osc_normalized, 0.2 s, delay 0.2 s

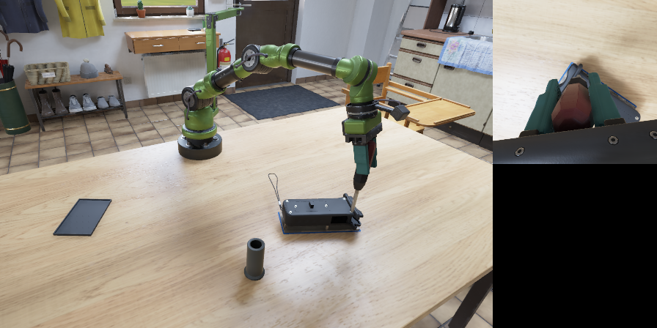R 564 -290 206, 27 -13 -95, -43 -90 0, 34. Camera 453 -982 584, -22 83 -52, 96 28 3

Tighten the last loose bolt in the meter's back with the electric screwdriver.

[0.001, -0.004, -0.008, 0.000, 0.000, 0.000, 0.99]
